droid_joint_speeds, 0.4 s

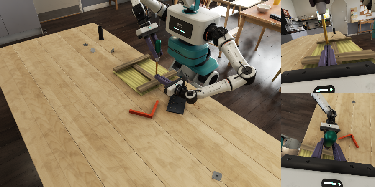R joints 128 12 -112 83 -27 55 136, 437 123 240, -7 60 -80, 99 11 0, 32. L joints 58 66 -82 96 -4 56 -114, 437 127 87, 6 -100 -3, -100 -6 -1, 2. Torso joints 216. Base. Camera 1138 889 839, -46 -61 -65, -80 60 -1

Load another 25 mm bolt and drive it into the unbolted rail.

[-0.02, 0.01, -0.02, 0.05, -0.02, -0.05, 0.00, 1.00, 0.00, 0.00, 0.00, 0.00, 0.00, 0.00, 0.00, 1.00, 0.000, 0.000, 0.000, 0.000]
